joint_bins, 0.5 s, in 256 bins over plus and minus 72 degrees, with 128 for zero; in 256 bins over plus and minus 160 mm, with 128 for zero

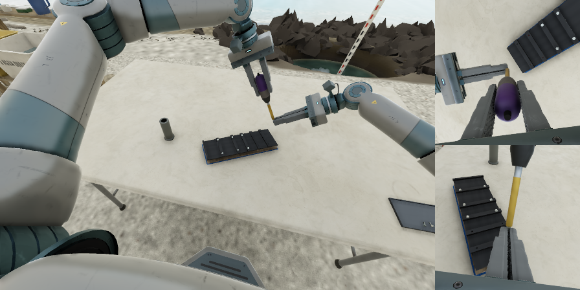R joints 69 40 -70 81 -60 62 -63, 685 -92 872, -2 82 -58, 100 2 -1, 2. L joints 104 23 -97 81 117 -66 56, 685 -13 1002, 2 -46 -89, -1 89 -46, 33. Torso joints 613. Base. Head 14 50. Camera 132 18 1334, 62 16 -77, 24 -97 0

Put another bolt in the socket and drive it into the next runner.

129 128 128 129 128 128 130 7 128 128 128 128 128 128 128 0 128 128 128 128 128 128
